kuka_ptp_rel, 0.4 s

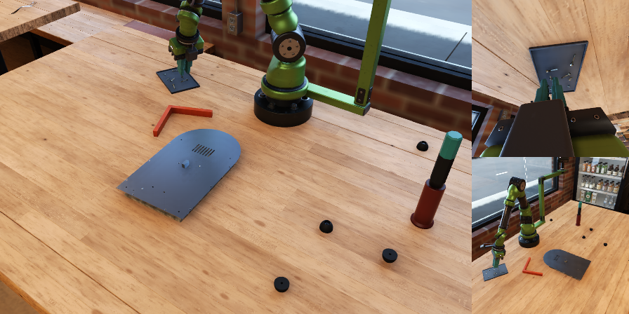R joints 54 18 -26 135 -19 15 -134, 30 -351 42, -13 -31 -94, 92 -39 0, 11. Camera 968 527 720, -63 -45 -63, -58 81 0

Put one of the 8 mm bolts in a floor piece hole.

PTP_REL {A1 4.05, A2 4.31, A3 1.67, A4 -3.32, A5 7.09, A6 -1.80, A7 -7.42}
